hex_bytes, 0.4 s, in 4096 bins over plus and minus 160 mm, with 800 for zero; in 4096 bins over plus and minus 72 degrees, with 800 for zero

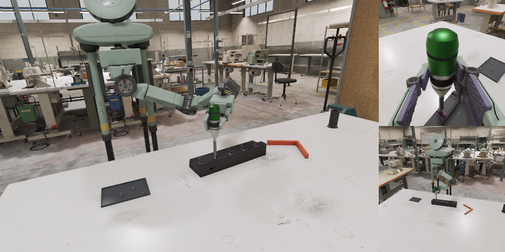R 72 241 681, -36 32 -88, -93 -1 37, 37. Base. Camera 429, -2 34 94, 100 6 0

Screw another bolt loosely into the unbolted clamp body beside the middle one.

7E17FB812800800800D4C800800800
